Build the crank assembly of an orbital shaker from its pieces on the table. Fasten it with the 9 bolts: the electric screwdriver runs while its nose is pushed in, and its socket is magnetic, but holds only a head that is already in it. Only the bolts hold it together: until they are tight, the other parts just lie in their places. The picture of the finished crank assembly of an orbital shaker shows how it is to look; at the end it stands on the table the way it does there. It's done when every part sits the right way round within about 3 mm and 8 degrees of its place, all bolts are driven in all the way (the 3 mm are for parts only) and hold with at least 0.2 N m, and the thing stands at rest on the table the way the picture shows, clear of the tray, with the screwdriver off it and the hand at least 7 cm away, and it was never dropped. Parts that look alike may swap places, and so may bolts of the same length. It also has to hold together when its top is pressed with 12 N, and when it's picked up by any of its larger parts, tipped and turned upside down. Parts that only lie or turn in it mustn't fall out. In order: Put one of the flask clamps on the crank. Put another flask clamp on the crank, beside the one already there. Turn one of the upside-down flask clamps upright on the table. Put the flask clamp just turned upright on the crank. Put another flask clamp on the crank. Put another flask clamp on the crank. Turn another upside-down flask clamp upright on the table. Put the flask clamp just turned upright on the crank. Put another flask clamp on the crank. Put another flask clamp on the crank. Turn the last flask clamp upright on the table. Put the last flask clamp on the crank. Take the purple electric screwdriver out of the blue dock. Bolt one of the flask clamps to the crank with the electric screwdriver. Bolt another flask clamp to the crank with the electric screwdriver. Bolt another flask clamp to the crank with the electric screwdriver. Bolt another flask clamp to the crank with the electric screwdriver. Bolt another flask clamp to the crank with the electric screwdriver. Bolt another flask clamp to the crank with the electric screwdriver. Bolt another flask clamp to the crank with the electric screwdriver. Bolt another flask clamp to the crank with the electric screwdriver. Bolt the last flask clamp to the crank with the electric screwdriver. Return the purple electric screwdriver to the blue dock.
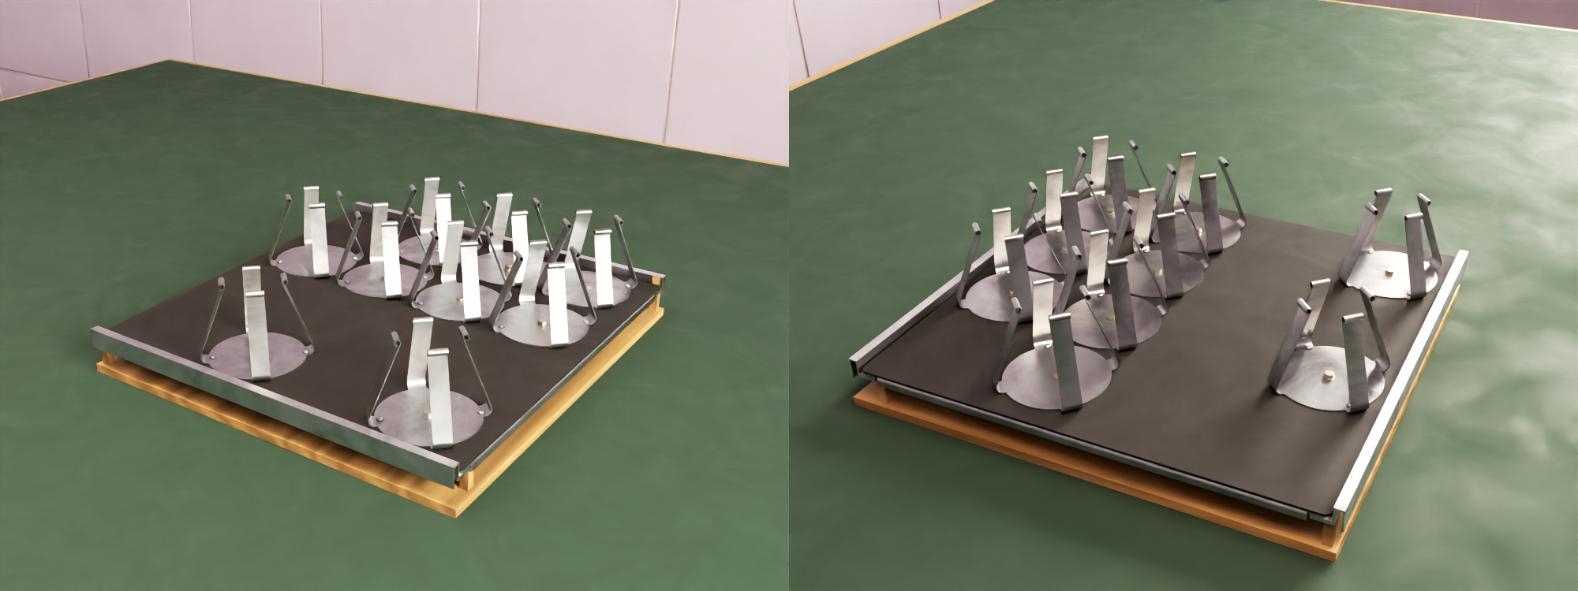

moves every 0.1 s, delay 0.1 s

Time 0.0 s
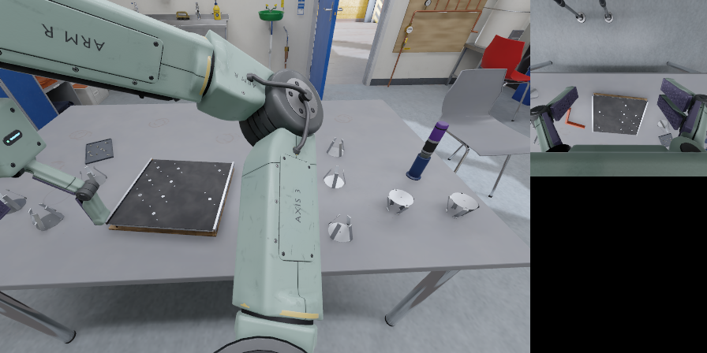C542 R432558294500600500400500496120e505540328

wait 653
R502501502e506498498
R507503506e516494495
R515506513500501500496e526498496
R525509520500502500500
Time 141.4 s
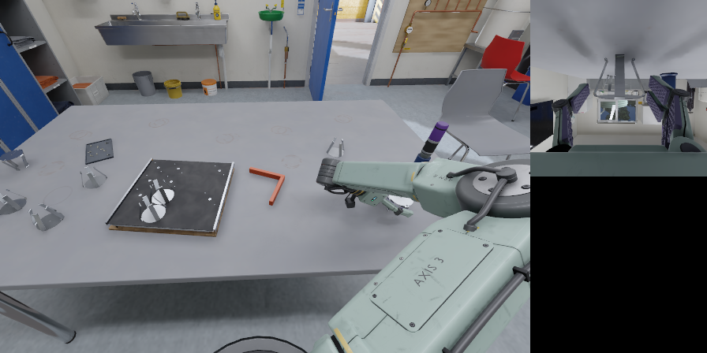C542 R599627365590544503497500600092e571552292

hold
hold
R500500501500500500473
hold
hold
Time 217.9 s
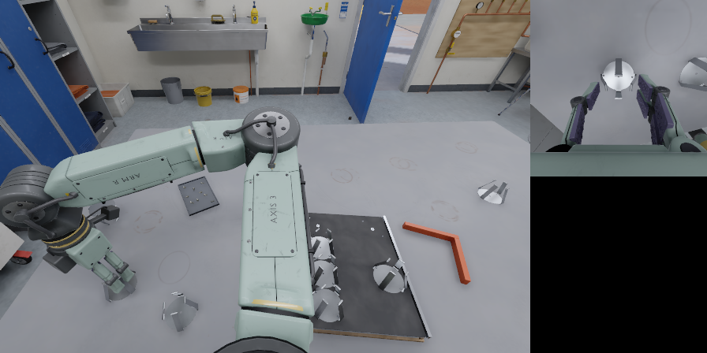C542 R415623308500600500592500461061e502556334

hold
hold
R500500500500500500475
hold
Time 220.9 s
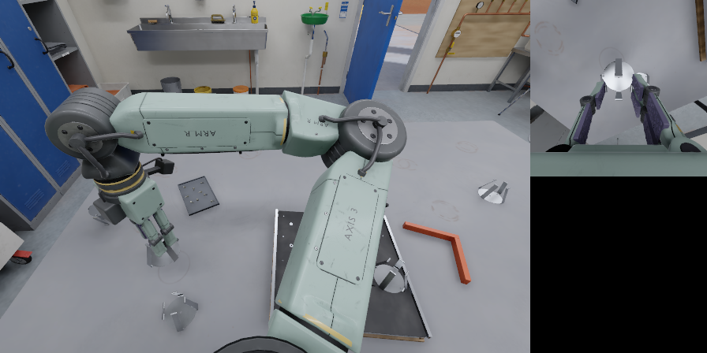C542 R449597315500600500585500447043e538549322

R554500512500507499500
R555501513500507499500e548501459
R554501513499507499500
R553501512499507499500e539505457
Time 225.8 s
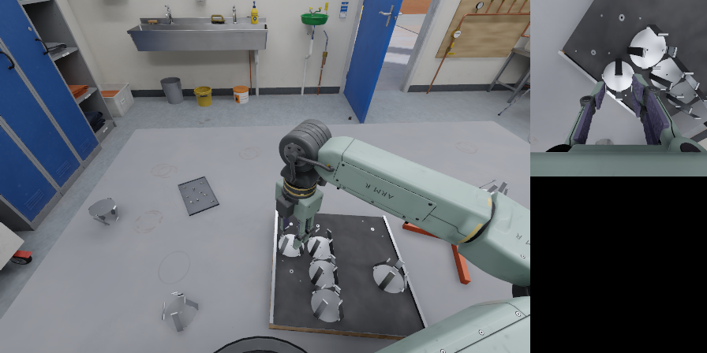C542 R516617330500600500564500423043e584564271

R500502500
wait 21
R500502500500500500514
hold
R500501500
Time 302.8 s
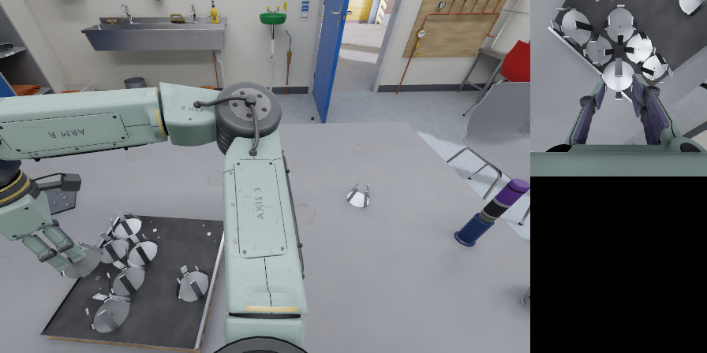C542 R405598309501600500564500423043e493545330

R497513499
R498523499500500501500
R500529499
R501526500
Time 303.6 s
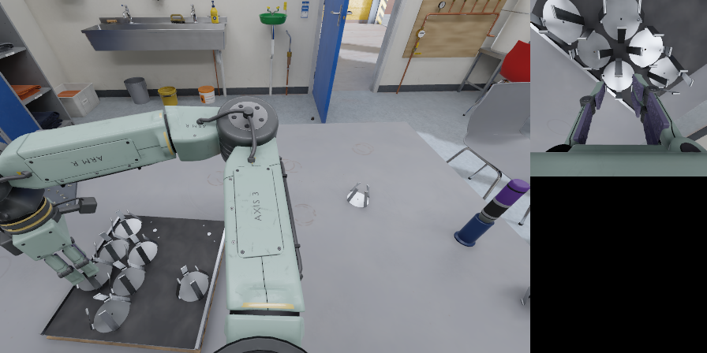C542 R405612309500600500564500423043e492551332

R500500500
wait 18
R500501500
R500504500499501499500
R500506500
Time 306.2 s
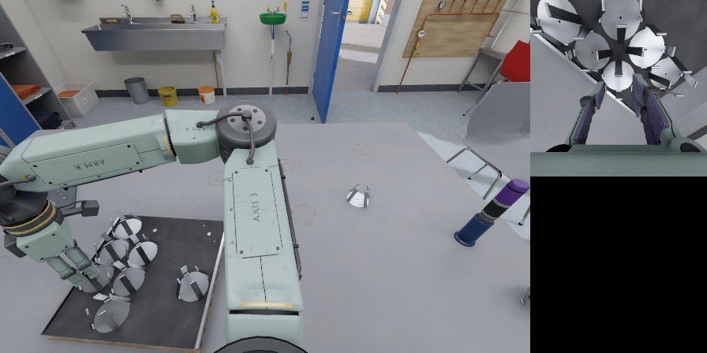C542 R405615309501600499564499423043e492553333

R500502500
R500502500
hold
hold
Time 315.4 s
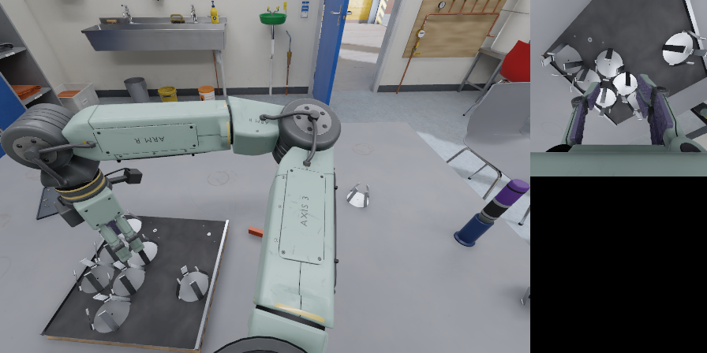C542 R429604319500600500576500435060e515552331

R550500519499490499500
R551501519499490499500e549517485
R551501519500490500500e548510479
R551502520500490499500e547500472
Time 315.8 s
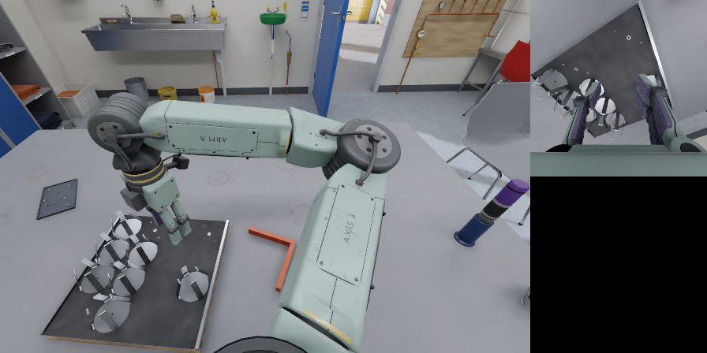C542 R450604327500600499585500447057e537557325

R551502521500490499500
R550502520500490499505e539502471
R548501519500491500500e535496469
R547500519501491499500
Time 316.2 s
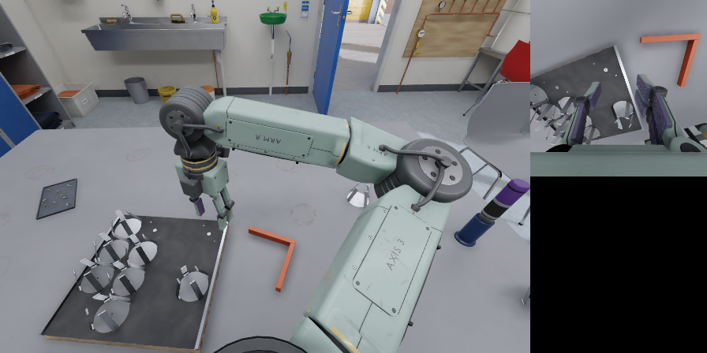C542 R472605335500600499592500460058e556559313

R547501519501490499500e527501471
R549501520500490500500e525496468
R549501519500490500500
R550500519500490499500e518501474
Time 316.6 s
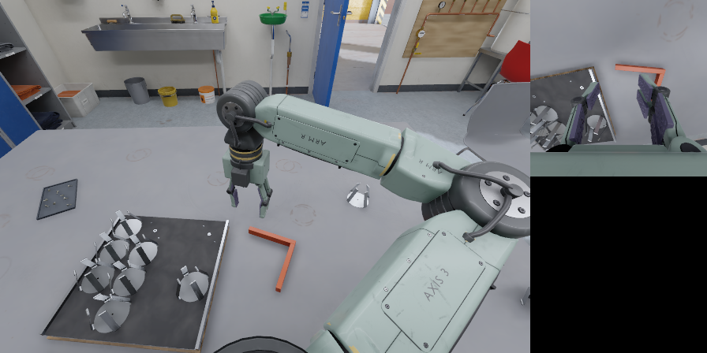C542 R493605344500600500596500474062e569558300

R548500520500490499503
R549500520501490499500e513502479
R549501519501490500500e510493478
R549501520500490500496
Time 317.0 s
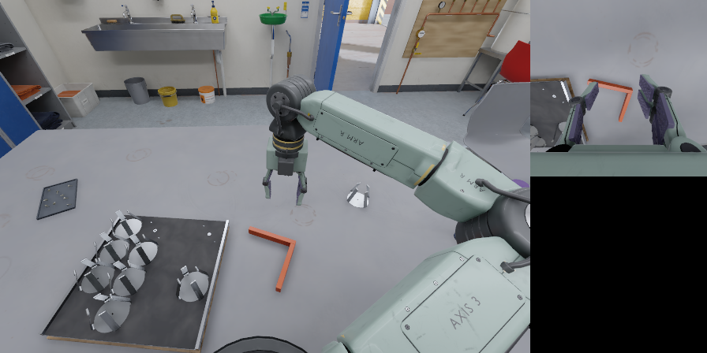C542 R514605352500600500599500489065e576560289

R549500520500490499500
R551501520501490499500
R551501520501490499500
R551501521501490500500
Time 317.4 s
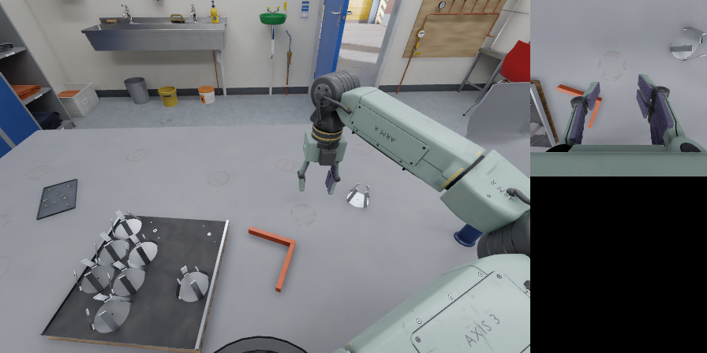C542 R536605360500600500600500503061e579560283

R550502521500490500500
R549502519500491499500
R548501519501491499500
R547502519501490499504
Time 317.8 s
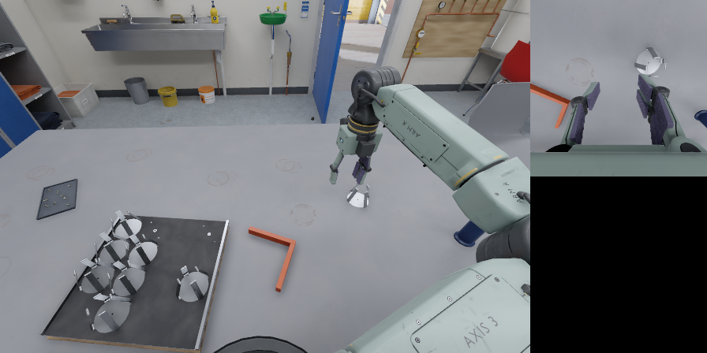C542 R558606368500600499598500518061e580563282

R540511516501491499500
R529521512501494499500
R516522508500497499497
R504517504
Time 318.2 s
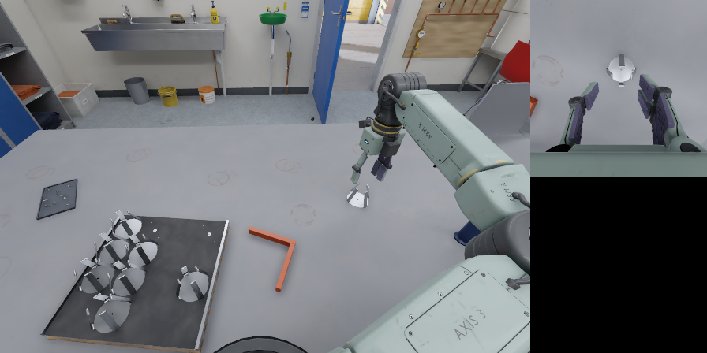C542 R573612374500600500596500528065e579565285

R499509502
hold
hold
hold
hold
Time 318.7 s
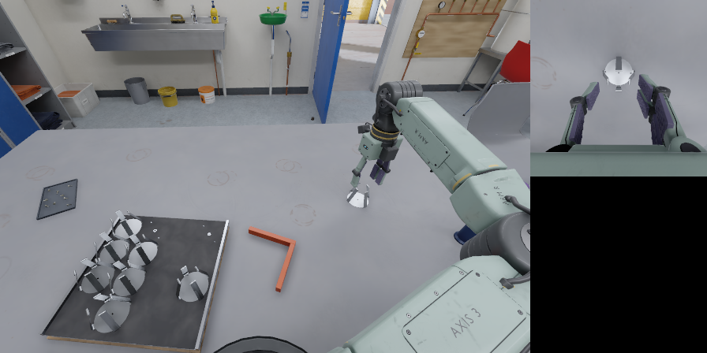C542 R574615375500600500596500529062e579568286

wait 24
R500501500
R500504500
R501508500
R501512500
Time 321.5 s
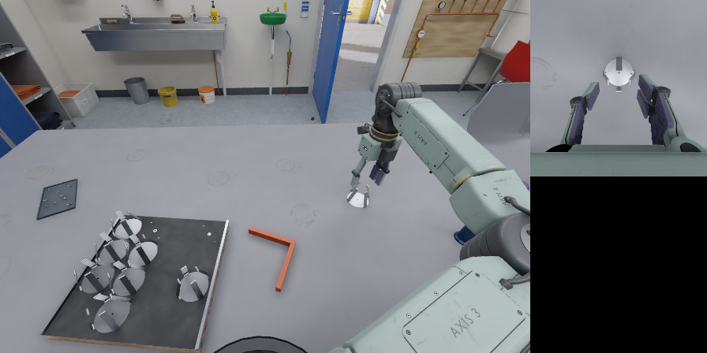C542 R574616375500600500596500529062e579568286

R500515501
R500513501
R500509500
R500505499
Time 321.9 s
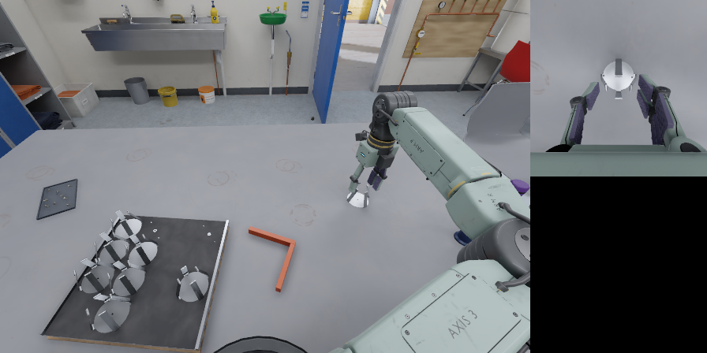C542 R574622375500600500596500529062e580571286

R500503499
hold
hold
R500500500501500500474
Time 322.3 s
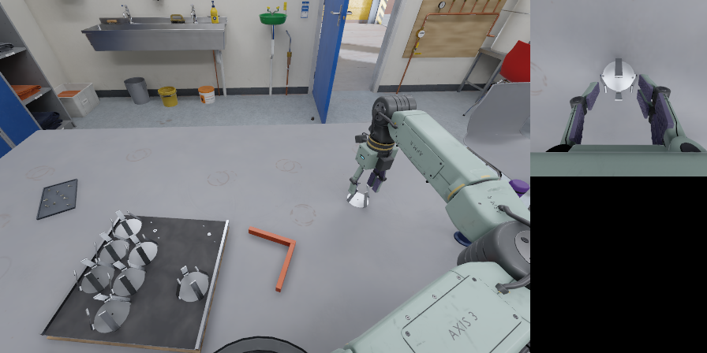C542 R574623375500600500596500529062e580571285

hold
hold
hold
hold
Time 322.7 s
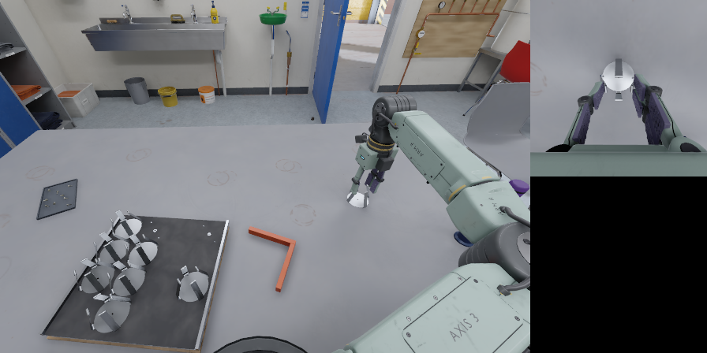C542 R574623375500600501596499529044e580571285

hold
hold
hold
hold
hold
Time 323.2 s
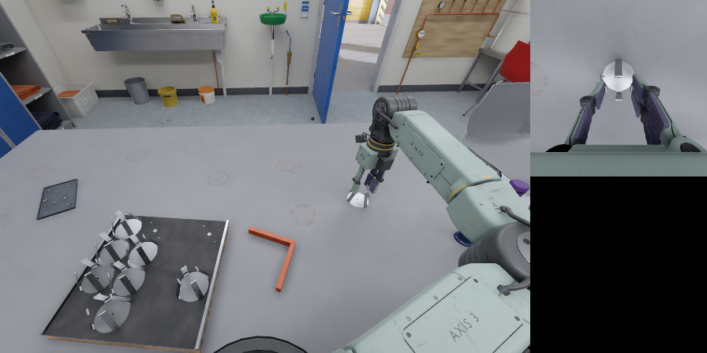C542 R574623375500600501596500529043e580571285

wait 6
R500499500
R500493500
R500484500
R500470500
R498459500
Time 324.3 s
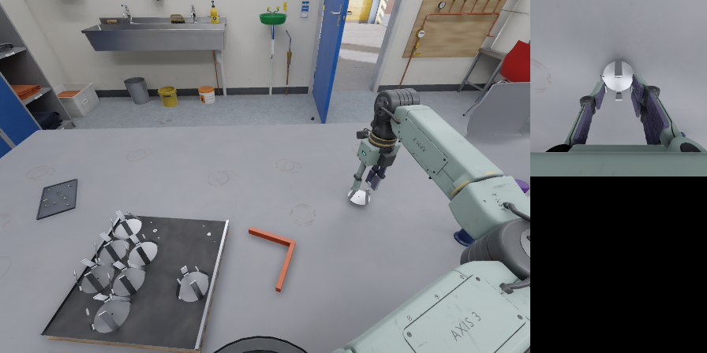C542 R574618375500600501596500529043e580570285

R493453499499501500500
R484456496499503500500e492466500
R469470492500507500500
R456483488500511500500
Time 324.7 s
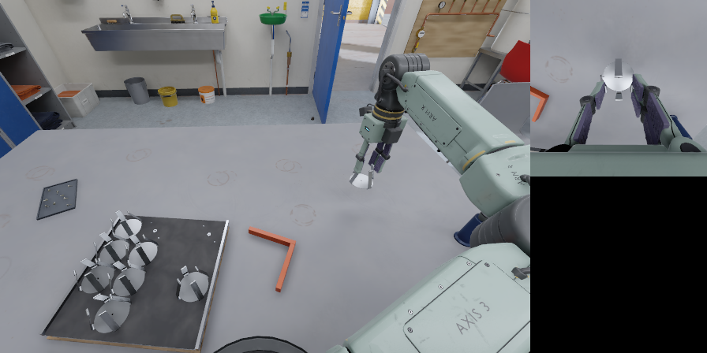C542 R569599373501600500597499525043e577559286

R450495487499511501500
R447498488499512501500
R447499489500512501500
R446499488500512501500
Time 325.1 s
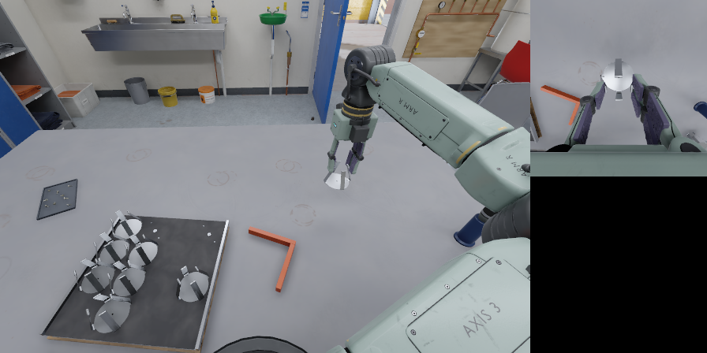C542 R547597368501600500600499508043e576553284

R446501487500512500500
R446501488500512500500e492496512
R445501488500512501500
R445500488499512501500
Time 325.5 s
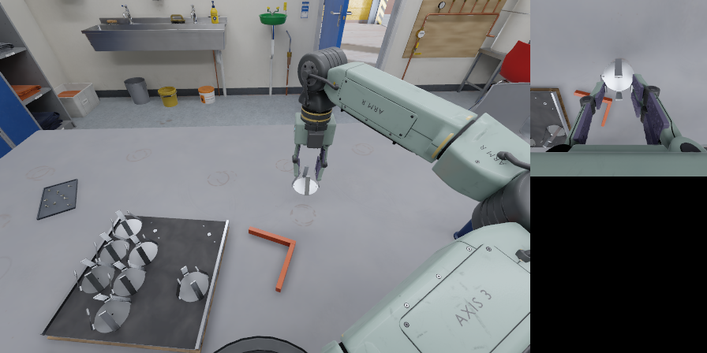C542 R524597363501600501600499490043e573550287

R445500487499512501500
R447500487500512501500
R447500489500512501500e481493521
R446500490500511501500e479497525
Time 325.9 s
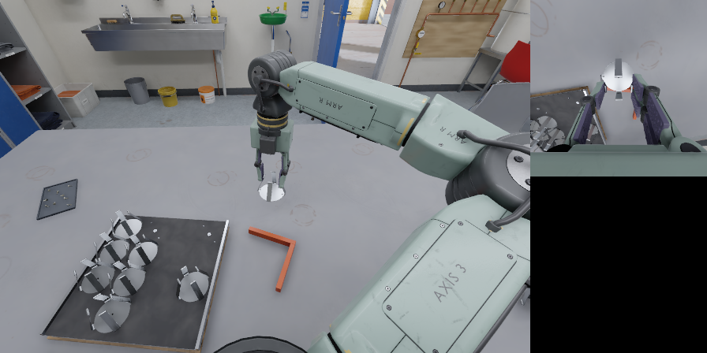C542 R501597358501600500596499472043e567545295

R448500490500511500500e478506529
R449500488500512500500e477507529
R449501488500512501500
R449501488500512501500e471502526
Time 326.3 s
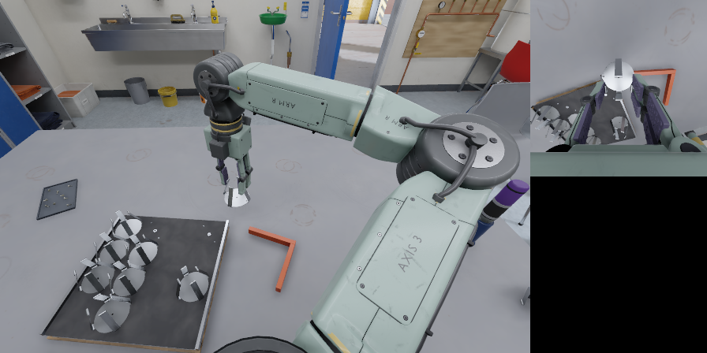C542 R478597353501600500590499456043e557546307

R448500487500512500500e468506528
R447501487500512500500
R447500487500512500500e461495521
R448499488500512501500e460505523
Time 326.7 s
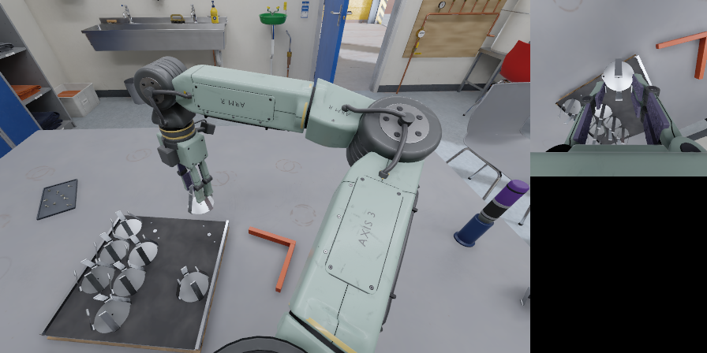C542 R456597348502600500581499441043e542545318

R447499489500512501500
R450502490500511501500e458498515
R455508490501510501500
R464518492501508501500
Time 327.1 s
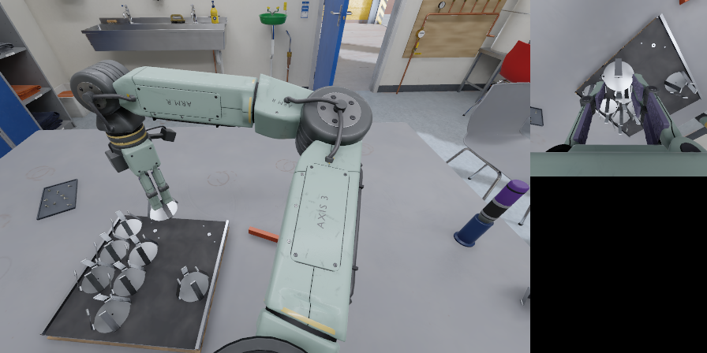C542 R434598343501600500569499428043e524545326

R479527496500505500500
R492531499
R499525500500500501500
R501516500
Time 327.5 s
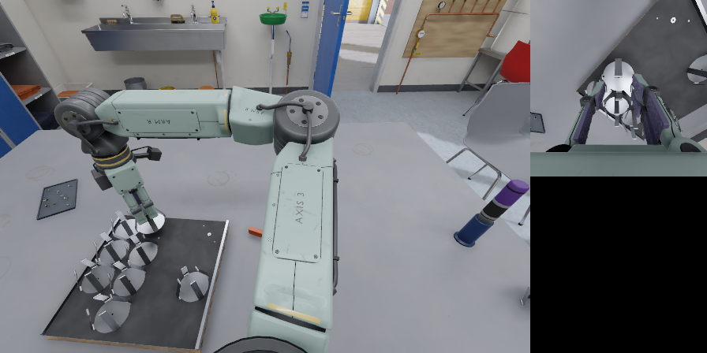C542 R426609341501600500565499424043e515548330

R500508499
R500505499
hold
hold
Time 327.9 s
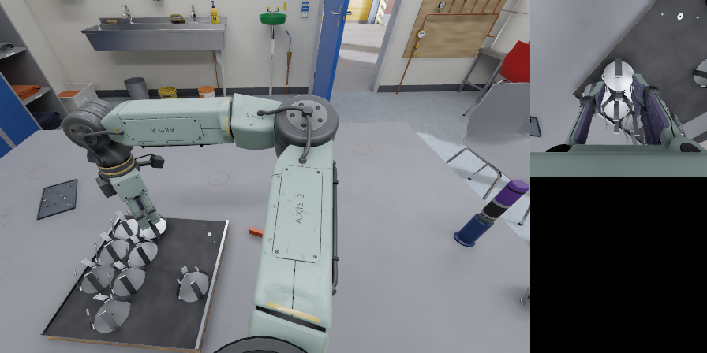C542 R426613341500600500565500424043e515550330

hold
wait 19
R500501500500501500500
R501504500500502500500
R501506500500503501500
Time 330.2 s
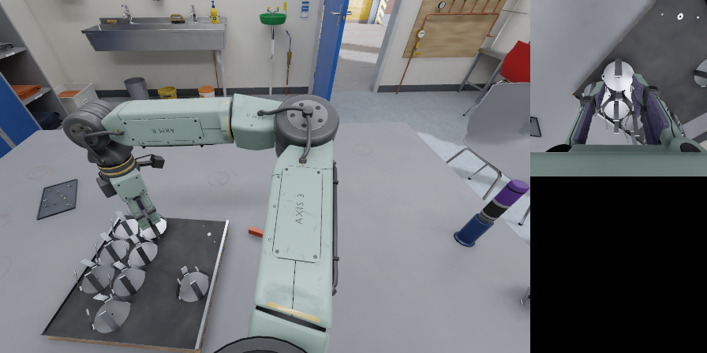C542 R426613341500600500564500424043e515550330

R500505500
R499504500
hold
R500502500e499504501
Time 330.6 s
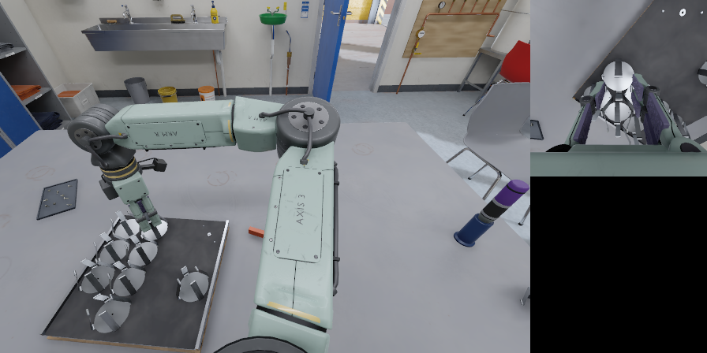C542 R426615341500600500562500422043e516551331

R500502500
R500502500
hold
hold
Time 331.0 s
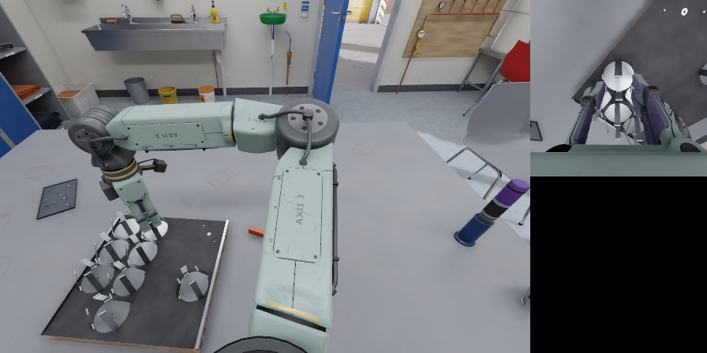C542 R426615341500600500562500422043e516552331

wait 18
R500501500500500500514
R500501500500500500513
hold
hold
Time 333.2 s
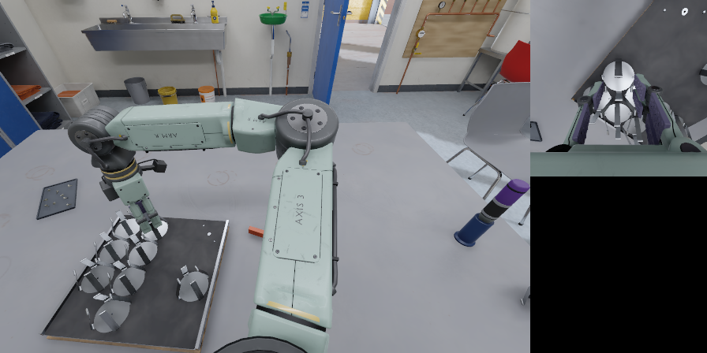C542 R426616341500600500563500422053e516552331

hold
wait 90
R500497500
R500490499
R505481499500501499504
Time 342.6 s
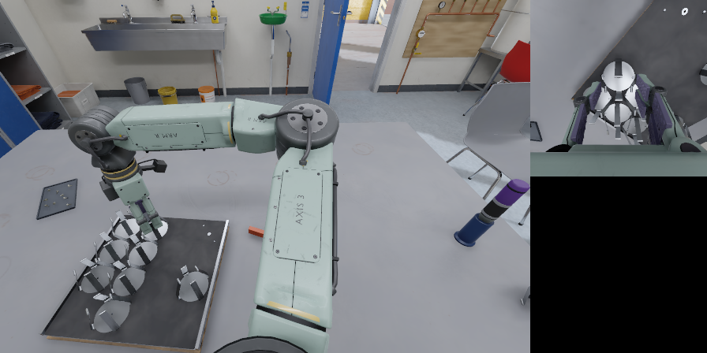C542 R426615341500600500562500422056e516551331

R514473498501502498500
R527475496501504496500
R542486494500506494500
R552497493500508492500e533491486
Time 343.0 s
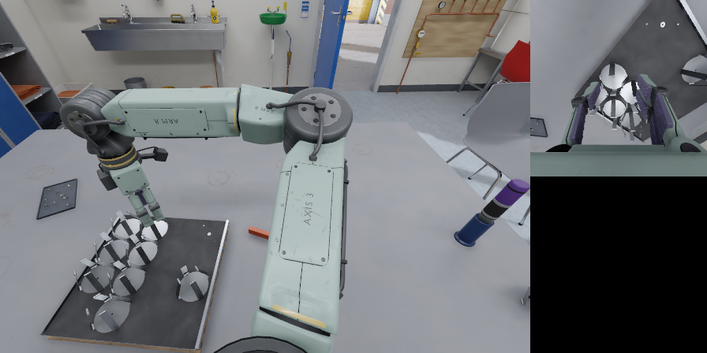C542 R432606340503600501560499420060e520545328

R554501492501508492500
R554501491500508491503
R553500490500508491500
R554499489500508491506
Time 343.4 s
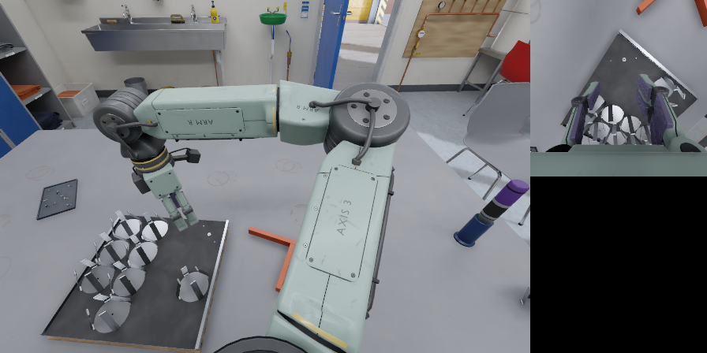C542 R454605337514599501550494414060e535541320

R557500489501509491500e534494474
R557501489500509491500
R557502490500509492500
R556501490500508492504
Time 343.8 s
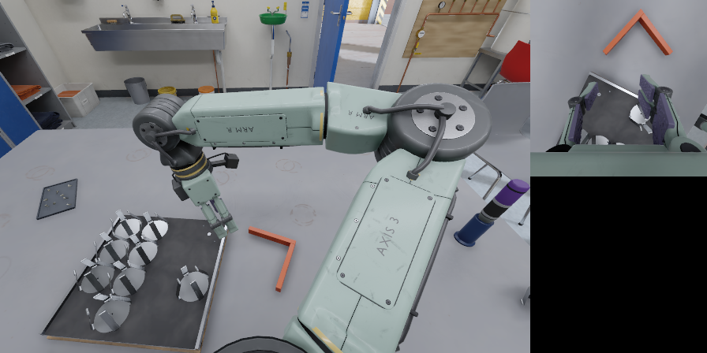C542 R478605332526597500537490408066e549538309

R557500491500508491500
R556499491501508491500e525496468
R555500492501508491500
R556501491500509491504
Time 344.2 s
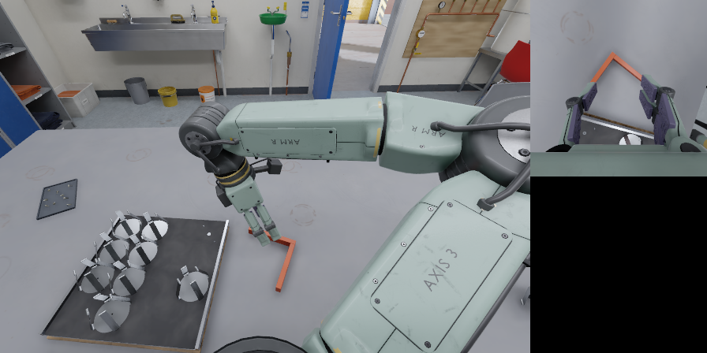C542 R502605328537593497525487404070e562536294

R556501492500509491500e520501466
R554501492501508491500e520509468
R554501491501508491500e521515470
R554501490501508491504e522519471
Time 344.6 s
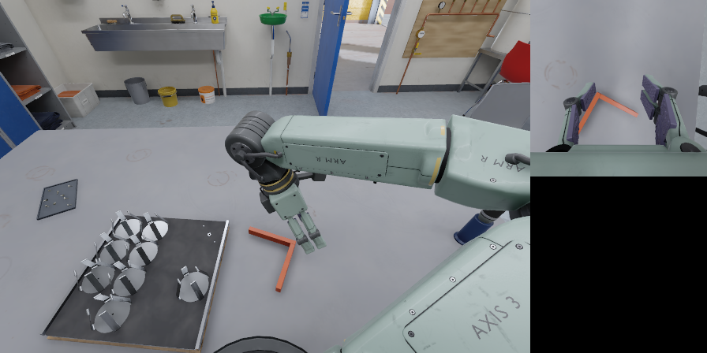C542 R526605324547588492511486402074e571537279

R555500490501508491500e518515469
R556500490500509491500
R556500491500508491500e511510468
R555500491501508491504
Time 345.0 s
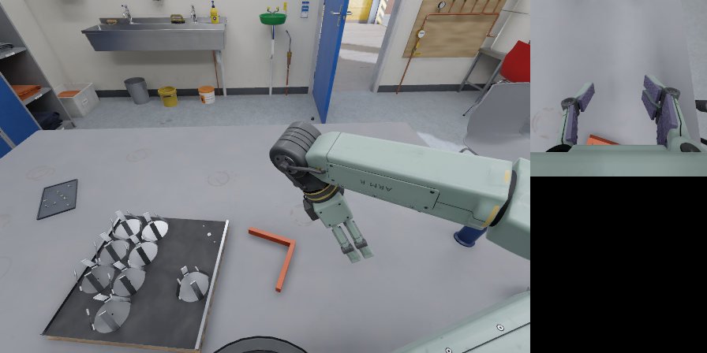C542 R549606319556582487497486401078e579543265

R557501490501508491500
R555500490501508491500
R554500490501508491500
R554500490501508491505e501501478
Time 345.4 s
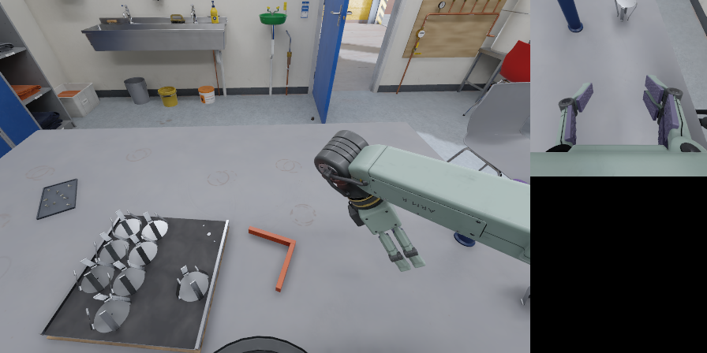C542 R573605315563575480483488402082e582545252

R554500490501508491500
R554500490501508492500
R554500490501508491500
R554501490501508491504
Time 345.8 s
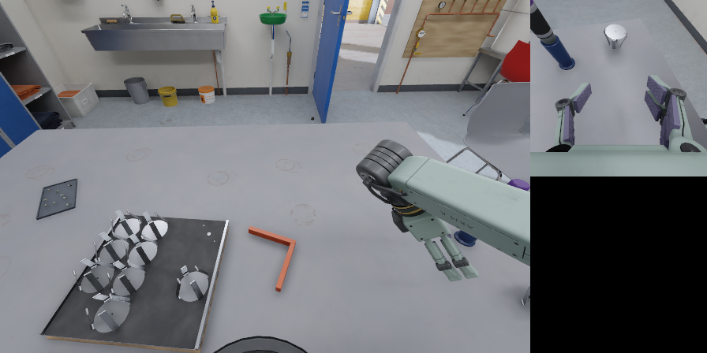C542 R596605310569567472470492405087e582545243

R555501491501508491500
R554503491501507491500
R549509490500505491500
R542517490499503491500
